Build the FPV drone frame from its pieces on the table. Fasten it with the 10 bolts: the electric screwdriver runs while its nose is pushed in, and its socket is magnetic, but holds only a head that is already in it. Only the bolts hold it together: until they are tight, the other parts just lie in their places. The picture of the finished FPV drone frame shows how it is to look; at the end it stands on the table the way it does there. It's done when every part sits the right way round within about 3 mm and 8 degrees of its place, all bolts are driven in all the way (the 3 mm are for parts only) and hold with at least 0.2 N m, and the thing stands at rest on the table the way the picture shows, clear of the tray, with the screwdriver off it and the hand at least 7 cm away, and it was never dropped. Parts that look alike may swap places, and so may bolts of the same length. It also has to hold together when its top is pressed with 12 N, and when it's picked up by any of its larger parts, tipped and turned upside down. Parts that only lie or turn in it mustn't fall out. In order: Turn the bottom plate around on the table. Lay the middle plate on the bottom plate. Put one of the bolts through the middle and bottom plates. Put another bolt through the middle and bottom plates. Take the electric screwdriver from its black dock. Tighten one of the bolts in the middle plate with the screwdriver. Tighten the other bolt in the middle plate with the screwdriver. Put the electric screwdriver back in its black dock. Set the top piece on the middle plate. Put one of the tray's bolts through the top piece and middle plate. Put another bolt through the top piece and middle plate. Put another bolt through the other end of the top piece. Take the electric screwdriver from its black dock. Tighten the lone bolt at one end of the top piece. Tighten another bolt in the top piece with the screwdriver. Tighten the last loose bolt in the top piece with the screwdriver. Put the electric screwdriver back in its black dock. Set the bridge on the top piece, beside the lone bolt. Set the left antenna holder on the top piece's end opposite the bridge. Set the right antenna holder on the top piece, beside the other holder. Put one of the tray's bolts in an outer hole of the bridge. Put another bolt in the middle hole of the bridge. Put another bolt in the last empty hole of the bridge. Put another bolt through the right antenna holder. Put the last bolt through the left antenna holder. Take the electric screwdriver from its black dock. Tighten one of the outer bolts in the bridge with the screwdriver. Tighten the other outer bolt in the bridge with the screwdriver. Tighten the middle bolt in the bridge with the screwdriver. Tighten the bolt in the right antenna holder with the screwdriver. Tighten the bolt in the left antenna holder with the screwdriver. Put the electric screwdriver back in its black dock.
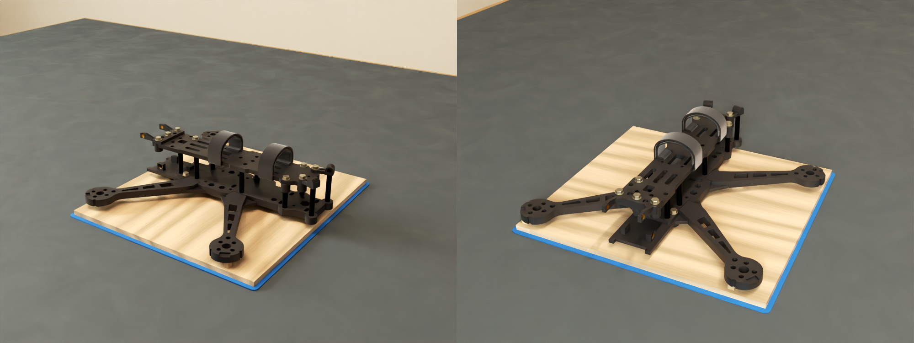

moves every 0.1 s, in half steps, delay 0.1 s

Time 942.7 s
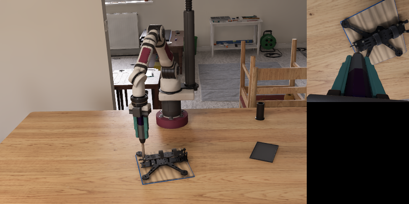C523 R477673568500600500594500467028

hold
R499506502
hold
R500506500500502500500
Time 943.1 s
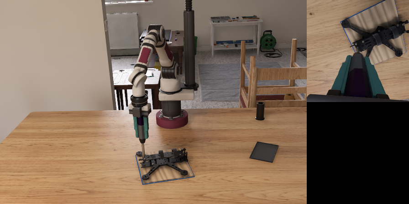C523 R477673568500600500595500468028

hold
hold
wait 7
R500504500
R500500500
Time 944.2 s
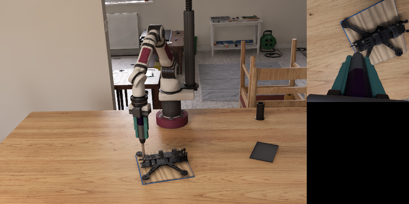C523 R477673568500600500594500467028

R500498500500498500500
R500498500500494500500
R502498501500490500500
R502496501500490500500
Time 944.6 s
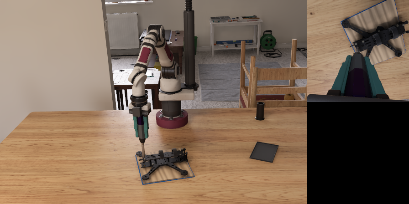C523 R477672568500600500595500470028

R500492500
R500488500501498498500
R499486502
R500488500
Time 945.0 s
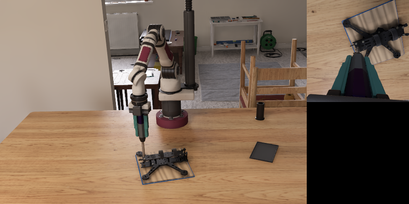C523 R477670568500600500596500473028

R500492500
hold
hold
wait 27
R500490500
